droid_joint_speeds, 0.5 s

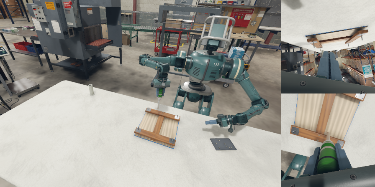R joints 96 61 -84 108 96 -100 17, 431 -287 1027, 0 0 -100, 50 -87 0, 31. L joints 31 45 -44 102 103 -56 94, 434 82 881, 6 -87 -49, 93 -13 35, 2. Torso joints 388. Base. Camera 1263 -159 1595, -78 -26 -56, -34 94 4

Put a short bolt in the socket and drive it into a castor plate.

[0.00, 0.00, 0.00, 0.00, 0.00, 0.00, 0.00, 1.00, -0.21, -0.20, 0.08, -0.10, 0.37, 0.19, 0.36, 1.00, 0.000, 0.000, 0.000, 0.000]
